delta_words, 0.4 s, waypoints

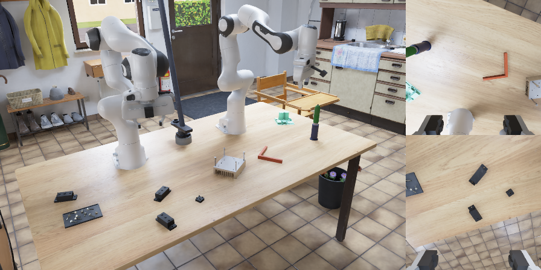R -223 473 1164, 1 100 0, 97 -1 23, 73. L 497 454 1590, 0 100 -1, -61 -1 -80, 62. Camera 845, -1 41 91, 100 3 0

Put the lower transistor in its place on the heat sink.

R left 101 down 20 near 17 cw 16 close 4 L right 67 down 11 away 76 ccw 16 close 9
